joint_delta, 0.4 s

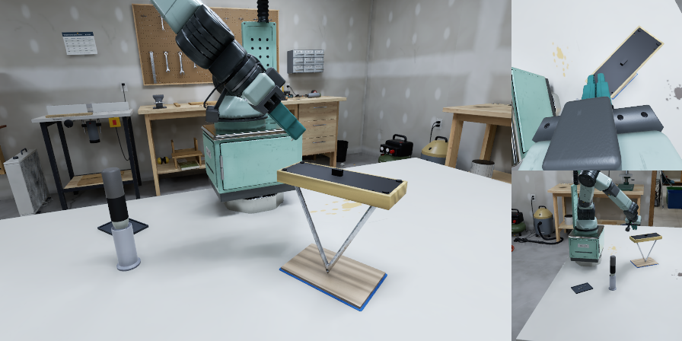R joints 80 40 69 134 11 35 -105, 327 -14 278, 10 68 -72, 99 -15 0, 6. Camera 816 -258 370, -91 30 -30, 33 94 -4

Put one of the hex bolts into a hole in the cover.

R412577456521474430484494
